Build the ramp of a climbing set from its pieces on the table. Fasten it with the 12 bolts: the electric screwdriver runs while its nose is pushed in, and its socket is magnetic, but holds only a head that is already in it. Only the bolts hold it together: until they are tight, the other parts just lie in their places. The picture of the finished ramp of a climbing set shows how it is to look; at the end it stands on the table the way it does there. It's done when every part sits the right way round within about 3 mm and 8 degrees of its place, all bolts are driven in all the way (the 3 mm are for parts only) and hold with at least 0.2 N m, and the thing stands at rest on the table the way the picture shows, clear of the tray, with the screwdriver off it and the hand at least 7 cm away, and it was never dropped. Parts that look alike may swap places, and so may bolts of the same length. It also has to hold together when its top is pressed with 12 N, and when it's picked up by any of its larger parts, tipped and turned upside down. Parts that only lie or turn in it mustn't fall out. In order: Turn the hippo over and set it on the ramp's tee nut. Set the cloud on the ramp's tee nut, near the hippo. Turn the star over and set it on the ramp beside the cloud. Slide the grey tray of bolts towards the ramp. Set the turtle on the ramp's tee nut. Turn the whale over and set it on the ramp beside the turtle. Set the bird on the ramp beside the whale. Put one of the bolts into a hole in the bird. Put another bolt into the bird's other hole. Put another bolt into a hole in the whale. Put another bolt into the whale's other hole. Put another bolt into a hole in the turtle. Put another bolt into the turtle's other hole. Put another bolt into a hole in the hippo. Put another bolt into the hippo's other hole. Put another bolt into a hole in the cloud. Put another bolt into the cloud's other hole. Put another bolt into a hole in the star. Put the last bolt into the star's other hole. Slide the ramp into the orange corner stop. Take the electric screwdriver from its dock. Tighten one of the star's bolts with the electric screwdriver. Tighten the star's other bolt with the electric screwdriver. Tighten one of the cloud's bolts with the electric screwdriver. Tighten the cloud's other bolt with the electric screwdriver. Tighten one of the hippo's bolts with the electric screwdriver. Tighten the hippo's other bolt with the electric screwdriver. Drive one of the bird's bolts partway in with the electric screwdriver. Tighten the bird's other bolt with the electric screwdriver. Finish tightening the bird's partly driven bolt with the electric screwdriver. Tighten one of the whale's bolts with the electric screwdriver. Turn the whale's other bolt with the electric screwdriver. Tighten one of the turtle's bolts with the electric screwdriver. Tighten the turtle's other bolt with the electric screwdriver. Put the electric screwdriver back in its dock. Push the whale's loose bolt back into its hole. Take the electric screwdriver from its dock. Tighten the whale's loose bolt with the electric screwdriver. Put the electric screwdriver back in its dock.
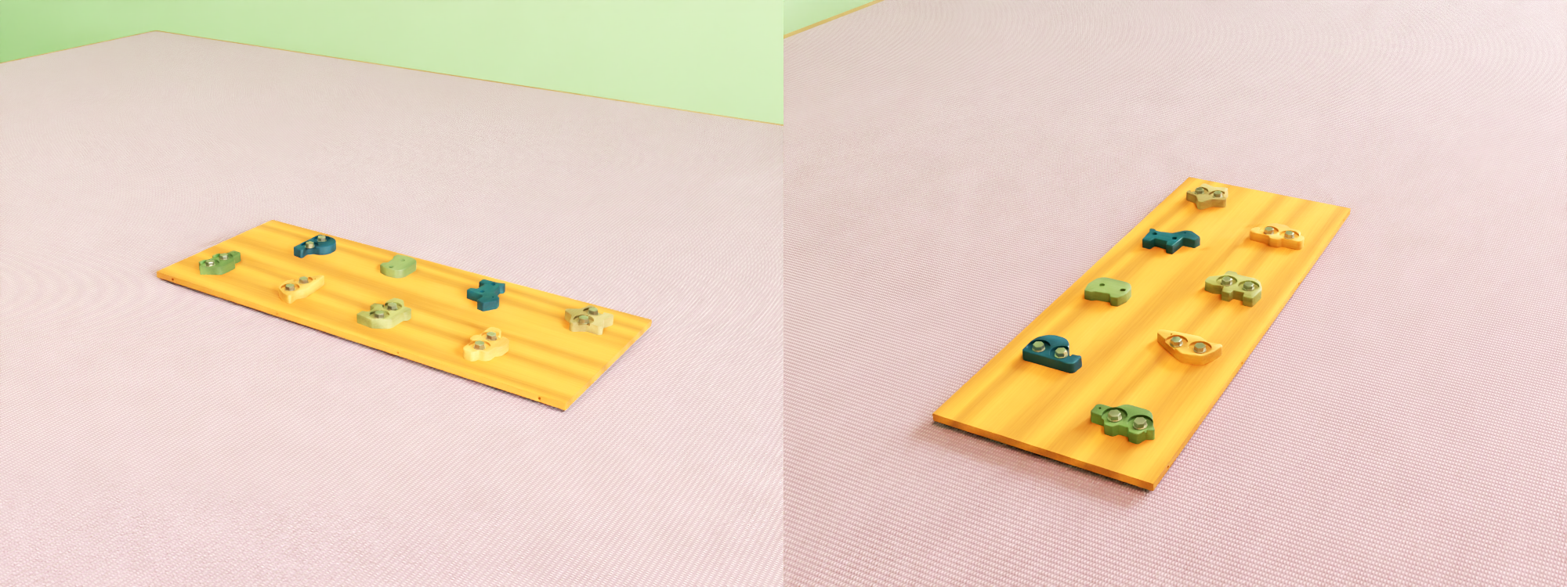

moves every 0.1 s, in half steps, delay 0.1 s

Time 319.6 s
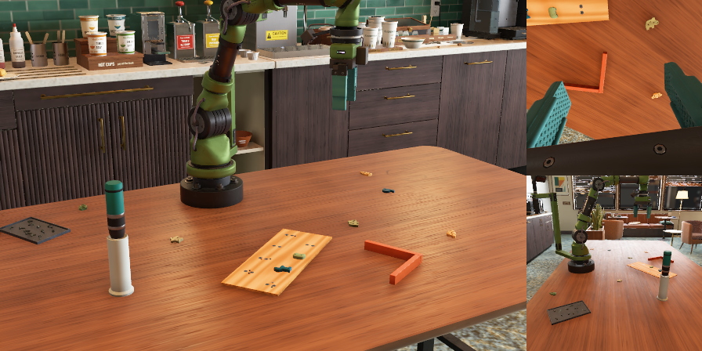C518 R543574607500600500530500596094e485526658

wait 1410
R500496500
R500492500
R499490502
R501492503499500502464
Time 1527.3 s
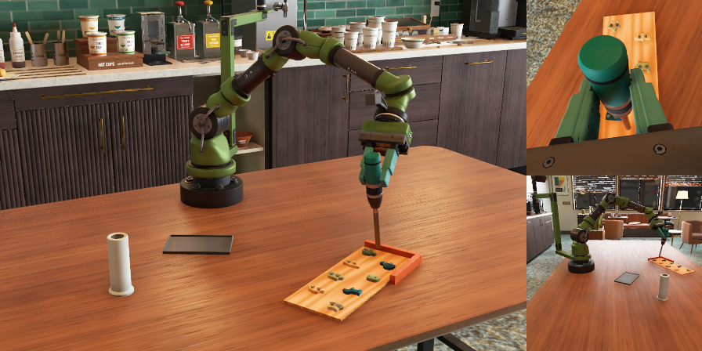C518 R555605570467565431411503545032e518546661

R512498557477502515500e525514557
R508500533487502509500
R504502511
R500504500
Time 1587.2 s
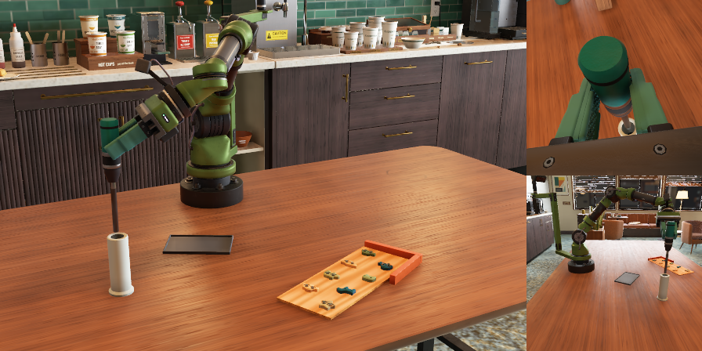C518 R429583541420553473468500595032e486539633

R500526500500498500500
R502534501
R502544501
R500550500
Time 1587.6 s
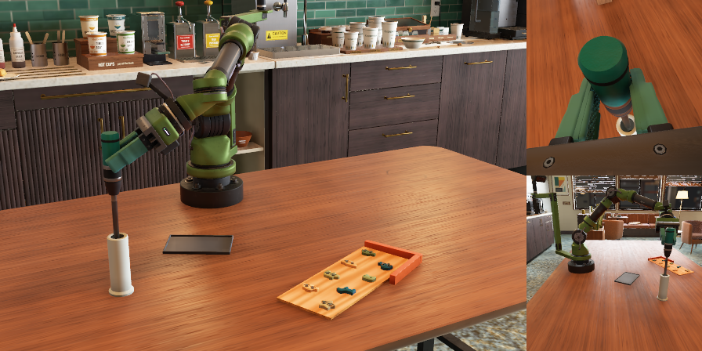C518 R429591541420553472467500595032e487541632

R500552500
R500554500
R500552500
R499548502
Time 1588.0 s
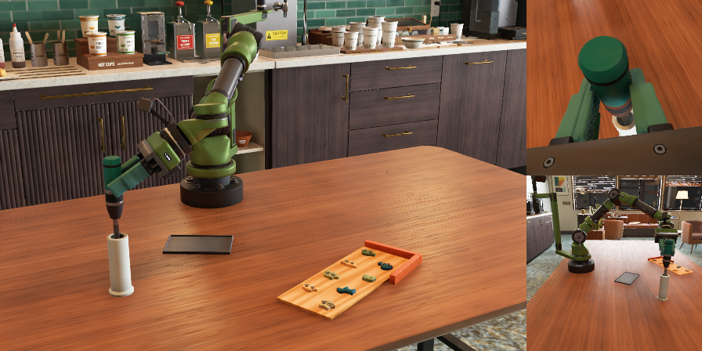C518 R429603541420553472467500595032e489544628

R500540500
R502532501
R500522500
R500514500
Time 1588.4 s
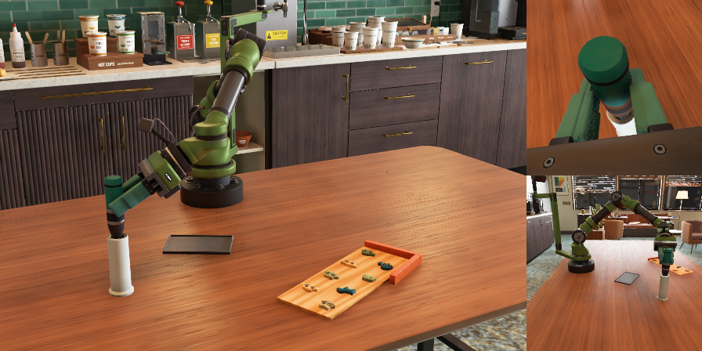C518 R429611541420553472467500595032e490547626

R500508500
R500504500
hold
R499502502500500500528
hold
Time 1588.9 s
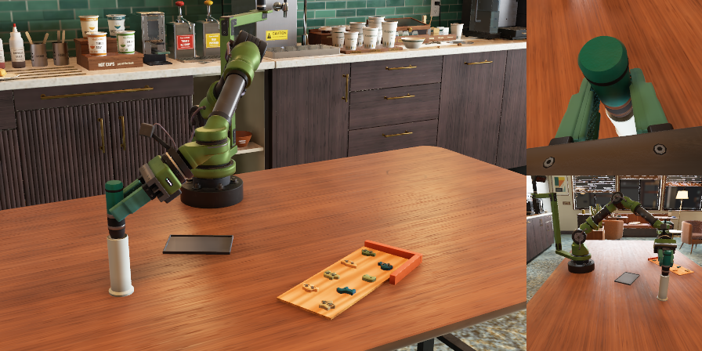C518 R429612541420553472467500594032e490547626

hold
hold
hold
hold
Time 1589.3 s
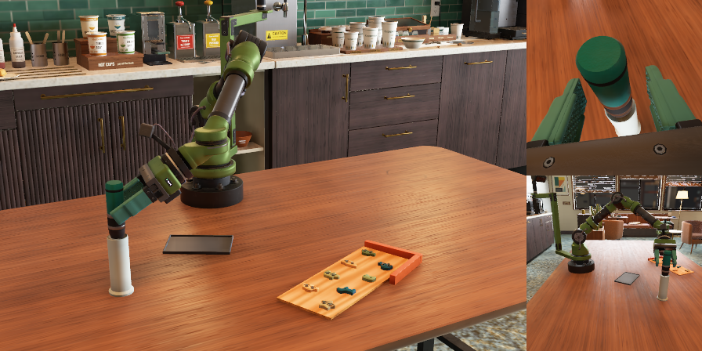C518 R429612541420553472467500595060e490547626

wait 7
R503498499
R506496501
R513492504
R519486507
R529480510
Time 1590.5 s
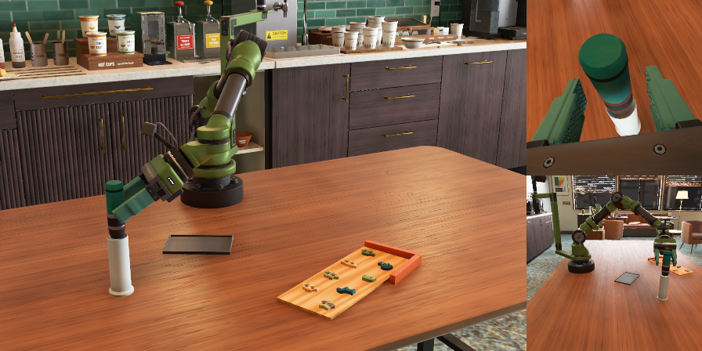C518 R431611542420553472467500595060e491546627

R536474513
R539464515
R542458514
R544454515
